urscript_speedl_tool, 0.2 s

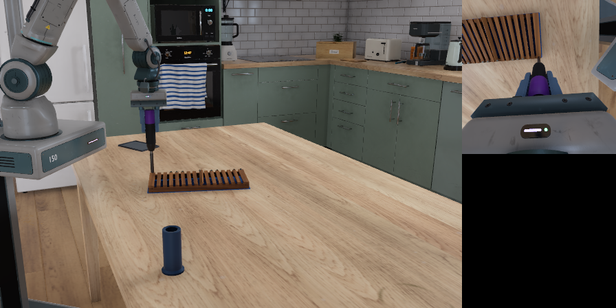R -259 338 1537, 0 100 1, -99 0 -13, 31. Base. Camera 513, 0 27 96, 100 0 0

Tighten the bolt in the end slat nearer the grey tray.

speedl(in_tool([0.000, 0.000, 0.000, 0.00, 0.00, 0.00]), a=5)
rq_move(205)
set_base([0.000, 0.000, 0.00])
